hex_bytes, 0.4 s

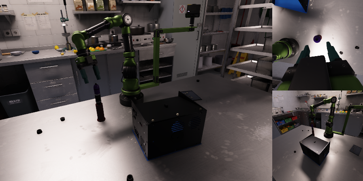R -241 281 765, 25 94 -25, -73 1 -68, 60. Camera 524, -1 42 91, 100 3 0

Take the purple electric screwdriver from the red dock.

7987F28507C089185C5D7
